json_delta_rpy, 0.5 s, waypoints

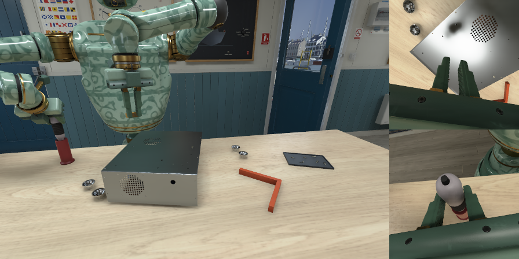R 261 -256 171, -77 -4 -64, -5 100 -1, 31. L 460 31 229, 0 0 -100, -32 95 0, 16. Base. Camera 992 73 364, -91 23 -35, 25 97 -1

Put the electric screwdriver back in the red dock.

{"right": {"position": {"x": 0.3, "y": -0.1, "z": 0.5}, "grip": 0.00}, "left": {"position": {"x": -0.1, "y": 0.0, "z": 0.0}}}
